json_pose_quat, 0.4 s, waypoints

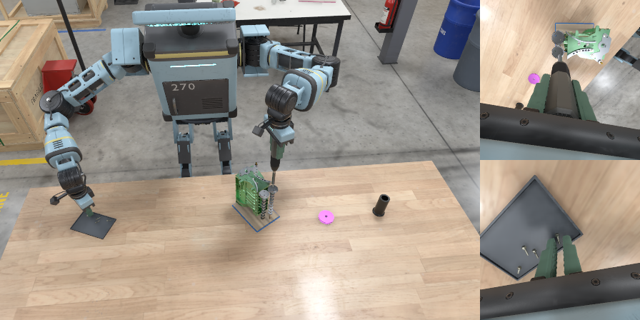R 448 -459 20, -1 0 -100, -77 -64 1, 11. L 526 262 373, 0 0 -100, -94 -34 0, 31. Base. Camera 1338 77 1191, -69 6 -72, 9 100 0
{"right": {"position": [0.448, -0.459, 0.020], "rotation": [0.001, 0.905, -0.424, -0.004], "gripper": 0.011}, "left": {"position": [0.526, 0.262, 0.373], "rotation": [0.001, -0.819, 0.574, -0.001], "gripper": 0.031}, "base": [0.000, 0.000, 0.000]}

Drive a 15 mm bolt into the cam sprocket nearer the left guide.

{"right": {"position": [0.452, -0.463, 0.020], "gripper": 0.007}, "left": {"position": [0.526, 0.262, 0.372], "rotation": [0.000, -0.819, 0.574, 0.001], "gripper": 0.000}}
